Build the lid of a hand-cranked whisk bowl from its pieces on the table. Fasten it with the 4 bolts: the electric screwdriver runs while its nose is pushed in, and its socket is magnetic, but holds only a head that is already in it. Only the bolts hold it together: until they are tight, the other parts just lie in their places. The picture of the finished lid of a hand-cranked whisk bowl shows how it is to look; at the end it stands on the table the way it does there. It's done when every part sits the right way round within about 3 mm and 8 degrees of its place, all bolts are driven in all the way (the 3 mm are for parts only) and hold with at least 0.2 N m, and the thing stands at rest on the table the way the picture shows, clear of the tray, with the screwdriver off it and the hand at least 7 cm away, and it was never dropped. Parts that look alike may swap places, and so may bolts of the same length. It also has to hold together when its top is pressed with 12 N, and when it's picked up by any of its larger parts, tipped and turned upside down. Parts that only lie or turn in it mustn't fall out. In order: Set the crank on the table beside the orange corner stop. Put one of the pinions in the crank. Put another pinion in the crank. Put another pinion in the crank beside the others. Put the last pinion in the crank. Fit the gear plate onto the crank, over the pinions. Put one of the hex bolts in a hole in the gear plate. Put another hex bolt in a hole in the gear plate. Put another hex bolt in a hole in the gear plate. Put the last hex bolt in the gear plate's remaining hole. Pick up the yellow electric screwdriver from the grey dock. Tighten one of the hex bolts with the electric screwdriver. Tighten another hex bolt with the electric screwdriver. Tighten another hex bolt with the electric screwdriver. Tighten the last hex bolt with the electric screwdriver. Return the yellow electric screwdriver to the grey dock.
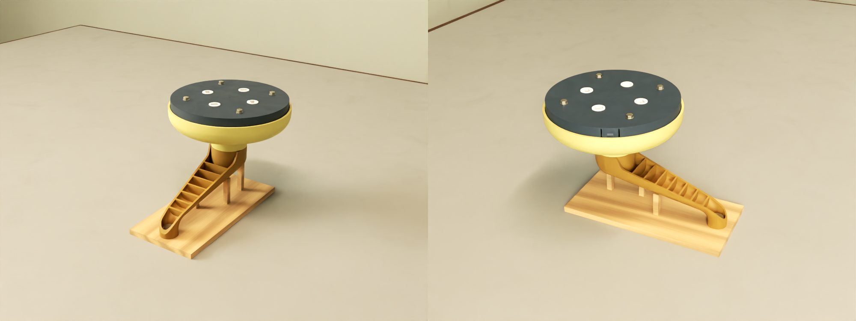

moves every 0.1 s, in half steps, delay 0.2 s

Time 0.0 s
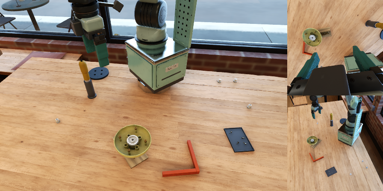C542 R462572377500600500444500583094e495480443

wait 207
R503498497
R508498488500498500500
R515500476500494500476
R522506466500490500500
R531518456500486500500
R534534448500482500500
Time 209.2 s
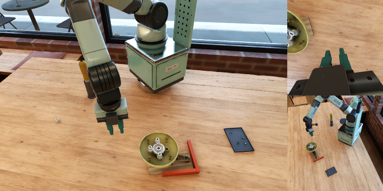C542 R473628348501600502401501485024e451521409

R396516536500522500500
R399516539500522500500
R401516542498520501500
R398518546498520501500
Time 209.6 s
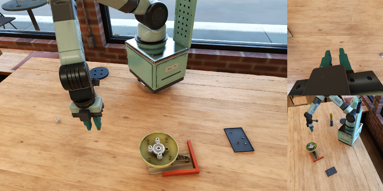C542 R449632356501600502400501502024e443522417

R402516546501520502500
R402518550501522502500
R408520554500522500500
R407524557498520501500
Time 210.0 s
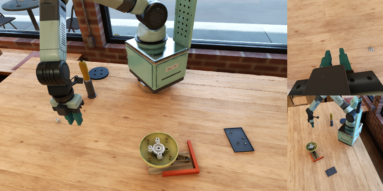C542 R428635366501600501401500517024e436524426

R412526557499520503500
R414528558501520502500
R422530555500520500500
R428536550500518500500
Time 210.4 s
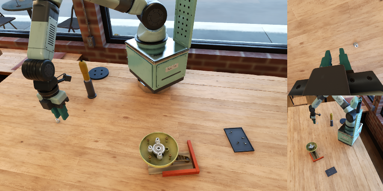C542 R410640377500600501405500531024e430527435

R443538539500514500500
R460534529501510502500
R473530519
R488522508498502501500
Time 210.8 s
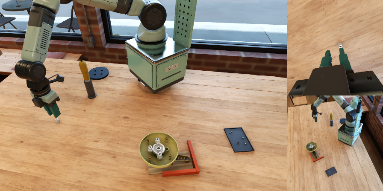C542 R396648387501600501409500542024e424534440

R495516504
hold
hold
hold
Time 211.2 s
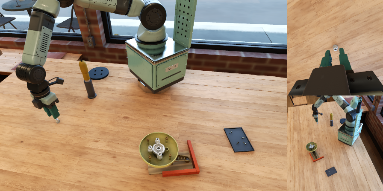C542 R394652389500600500410500544024e423537441

hold
Re541464429
hold
hold
R499502503
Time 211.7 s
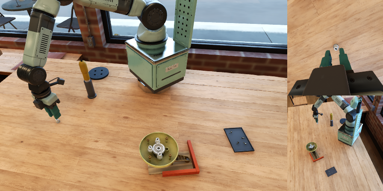C542 R394652388500600500410500543024e425535436

hold
hold
hold
hold
hold
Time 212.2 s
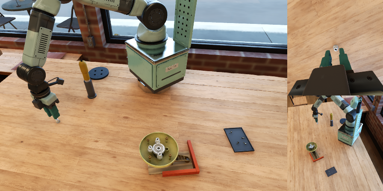C542 R394652388500600500410500544024e428533432

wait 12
R500502500
R500508500
R498518501
R498528501
R499530498
R499528498
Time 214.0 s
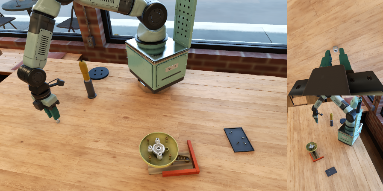C542 R394654389500600500410500544024e427534432

R500522500
R500514500
R500508500
hold
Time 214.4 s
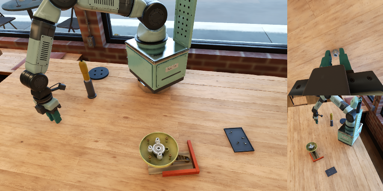C542 R394659388500600500410500544024e426539430

hold
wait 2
Re508496488
hold
hold
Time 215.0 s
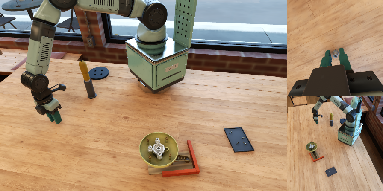C542 R394660388500600500410500544024e426539430

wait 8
R500500500500500500497
R500500500500500500496
R500500500500500500508
R500500500500500500497
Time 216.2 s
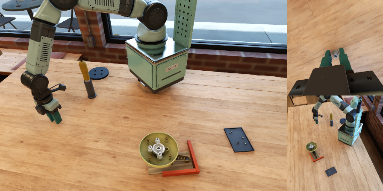C542 R394660388500600500410500544024e427539429

R500500500500500500497
hold
hold
R500500500500500500497
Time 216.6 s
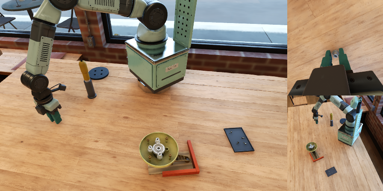C542 R394660388500600500410500544021e427539429

hold
R500500500500500500497
hold
R500500500500500500497
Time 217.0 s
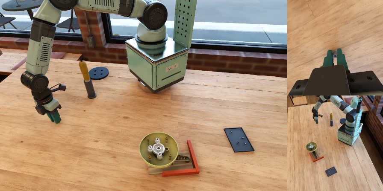C542 R394660388500600500410500544014e427539429

hold
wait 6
Re510494483
hold
hold
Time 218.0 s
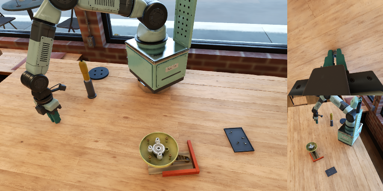C542 R394660388500600500410500544011e427539429

hold
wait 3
R500498500
R500492500
R503484497
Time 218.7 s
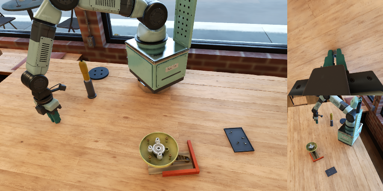C542 R394660388500600500410500544011e428538426

R511476491
R522468481500498500500
R537460470500496500500
R552456459500494500500
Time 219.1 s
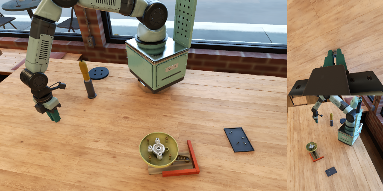C542 R395656387500600500410500544011e429536426

R568456447500492500500
R580460440502490499500
R588464437502490499500
R590466438500490500500
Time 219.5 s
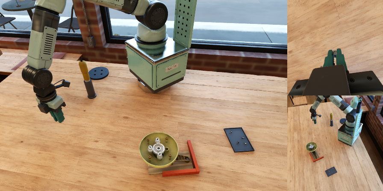C542 R407648378500600500408500539011e436527422

R593466439500490500500
R593470443500490500500
R594472447500490500500
R597470448500490500500
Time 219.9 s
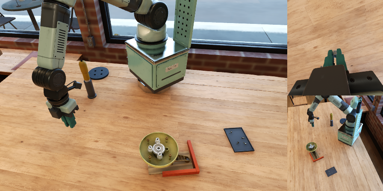C542 R423641367500600500406500533011e447520414

R601470451499492498500
R600470453499492498500
R602470454500490500500
R606468457500490500500
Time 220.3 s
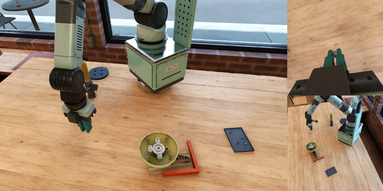C542 R445635355500600500404500526011e458515407

R604470462502490499500
R606470463500490500500
R604474469500490500500
R610476471500490500500
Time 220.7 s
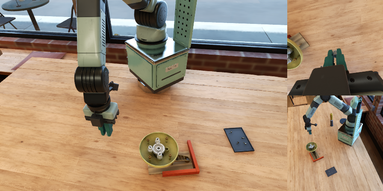C542 R464629347500600500402500520011e471511403

R609482473500490500500
R608492478500490500500
R614498480499490498500
R608506482499492498500
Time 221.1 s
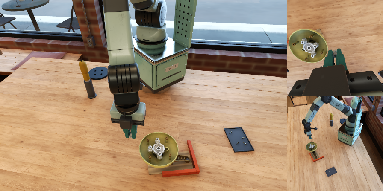C542 R486624340499600500401499513011e482509399

R594514484500492500500
R574518489500494500500
R556518493500494500500
R535516495
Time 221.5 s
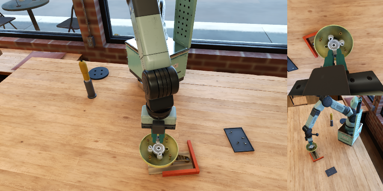C542 R510626336499600500400499506011e494511394

R516514497
R505510498
hold
hold
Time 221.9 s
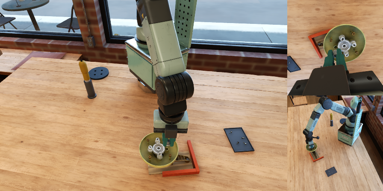C542 R516629335499600500400499504011e499514392

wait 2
Re518496501
hold
R500500500
hold
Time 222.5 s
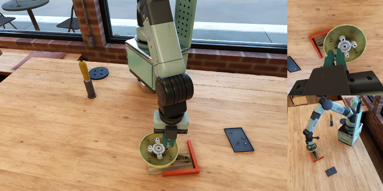C542 R516629335499600500400499504011e500514391

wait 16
R500502500
R500506500
R500510500500498500500
R502512499
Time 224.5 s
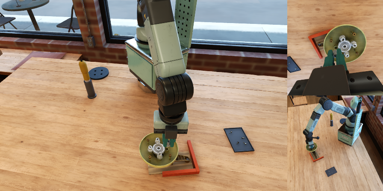C542 R516629335499600500400499504011e501514391

R502512499
R500512500
R498512501
R500512500
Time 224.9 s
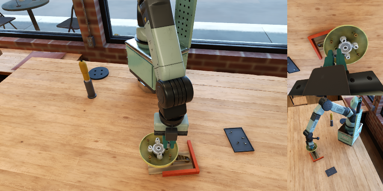C542 R516631335499600500400499503011e501515390

R500510500
R500508500
R500506500
hold
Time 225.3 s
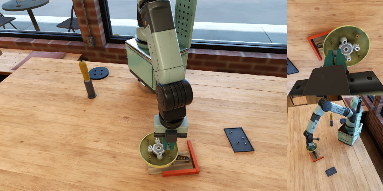C542 R516634335499600500400499503011e501516389

hold
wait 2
Re506498499
hold
hold
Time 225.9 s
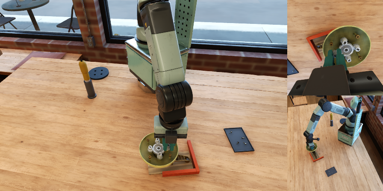C542 R516635335499600500400499503011e501517389

R500500500
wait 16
R498500501502500499500
R497500499501500497500
R497500499501500497500
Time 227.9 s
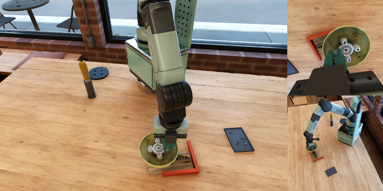C542 R516635335499600500400499503011e502517389

R497500499501500497500
R497500499
R497500499502500499500
hold
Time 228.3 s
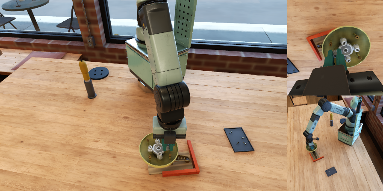C542 R516635335501600501400501503011e500517389

R498502501
hold
R500504500
hold
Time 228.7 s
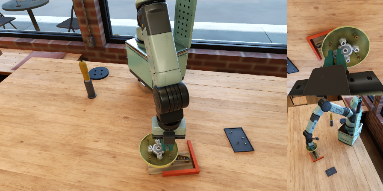C542 R516635335502600502400501503011e500517389

hold
R500502500
hold
R500504500
R500500500
hold
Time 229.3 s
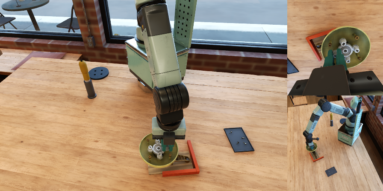C542 R516635335501600502400501503011e500518389

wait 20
R500500500500500500508
hold
hold
hold
hold
hold
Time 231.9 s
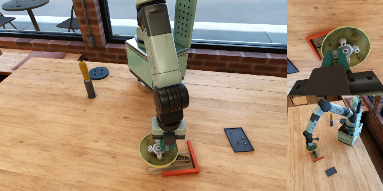C542 R516635335501600502400501503019e500518389

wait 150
R500498500
R500494500
R500488500
R499478503
R494466507500502500540
R487450515500502500540
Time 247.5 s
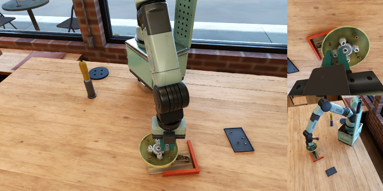C542 R516634335501600502400501503019e500517389

R479434522500504500540
R473424532500504500540
R465416540498506501540
R457412546498506501500
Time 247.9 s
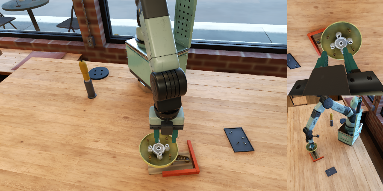C542 R514626337501600502400501504043e498510395

R452418550500506500500
R442430552500506500500
R433448552500508500500
R420468551500508500500
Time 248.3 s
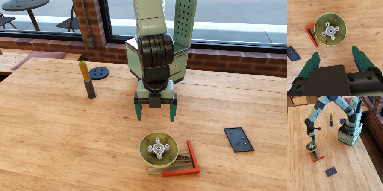C542 R505607347501600500400501509090e495496409

R411482555500506500500
R404494560500506500500
R403500563498506501500
R407504566499506503500
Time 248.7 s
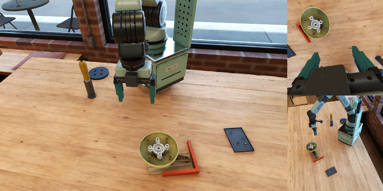C542 R489599358501600499401501514090e490489422

R407504572501506502500
R415504573500506500500
R415504580498508501500
R421502584
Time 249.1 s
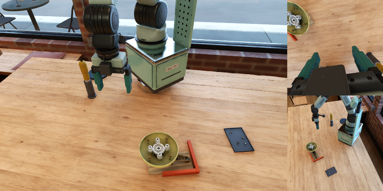C542 R470599372501600499402501518090e485486431

R425502586501506502500
R429504591500506500500
R432504594498508501500
R436504597499508503500
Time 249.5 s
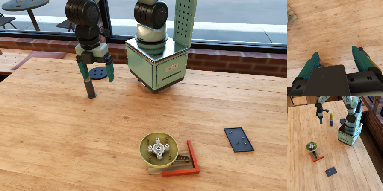C542 R454600389501600498403501522090e482483440

R443502598501506502500
R445502603500506500500
R451504605500506500500
R455504606501506502500
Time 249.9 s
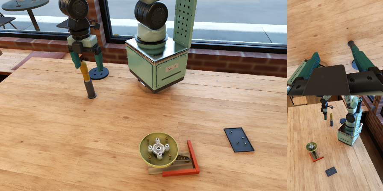C542 R441601409500600497404501527090e481482448

R461504608499508503500
R466504610498508501500
R472504613500506500500
R477504611500506500500
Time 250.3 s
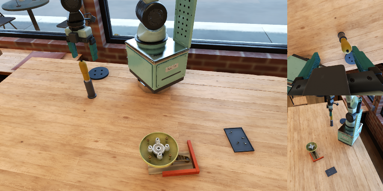C542 R431602430499600496405501532090e480481456

R484506610501508502500
R488508611501508502500
R493516606501508502500
R496530598498508501500
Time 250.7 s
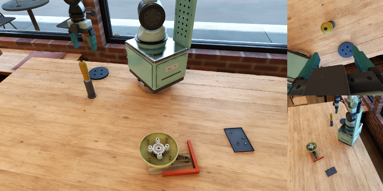C542 R427603454499600494407501536090e479481463

R502548587498506501500
R506566576500506500500
R508578567501508502500
R511588563501508502500
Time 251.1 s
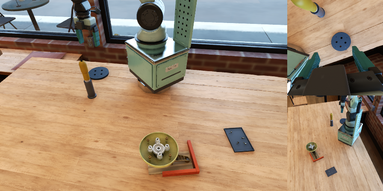C542 R426607472498600493409501541090e473483470

R510594561501508502500
R509594559500506500500
R510594557498506501500
R509590549499506503500
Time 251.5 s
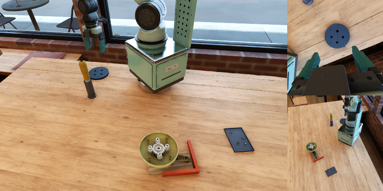C542 R428626487497600493411500546090e459492483

R505584541501506502500
R505572531500504500500
R504556523
R502536510
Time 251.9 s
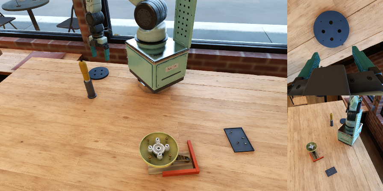C542 R430645498496600493413500549090e448506500

R500520504
hold
R501502502
hold
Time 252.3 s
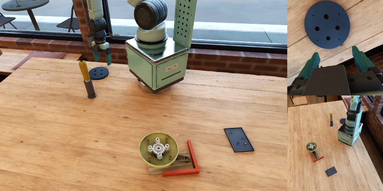C542 R430654501496600492413500550090e444514506

hold
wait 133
R499500498500504500500
R499500498502506499500
R501500497504512498497
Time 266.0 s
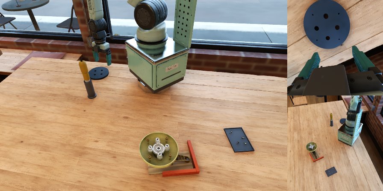C542 R430654501496600493413500550090e444515507

R503500497505520498496
R502500495505528496500
R501500493506534495497
R499500492508538494500
